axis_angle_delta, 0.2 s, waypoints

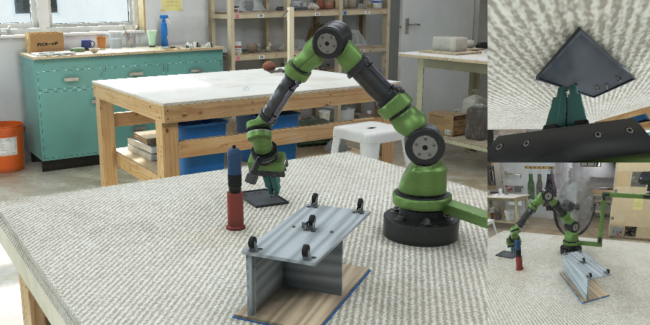R 143 -416 36, -42 -37 -83, 67 -74 -1, 6. Camera 1087 1149 540, -46 -85 -23, -88 48 -2

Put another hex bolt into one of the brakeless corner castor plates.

position: 0.9 2.2 2.5; rotation: 0.47 0.29 0.83 9.0; gripper: 0.0
